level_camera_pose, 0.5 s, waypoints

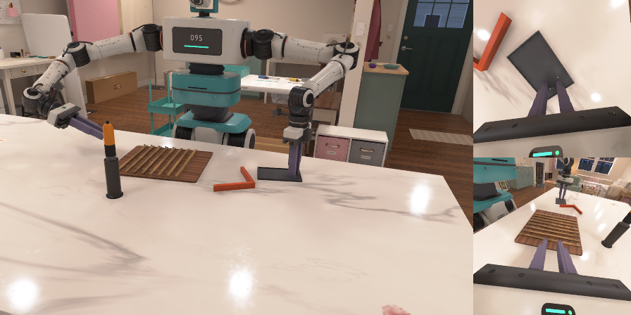R -459 398 1193, 90 44 -5, -6 0 -100, 25. L 211 480 1098, 1 100 0, 51 0 86, 22. Base. Camera 495, 1 37 93, 100 -4 0
R385600548590544495494500400025 L553620524501600500551500586022 B500500500

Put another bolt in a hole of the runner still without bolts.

L553613524501600500536500593013
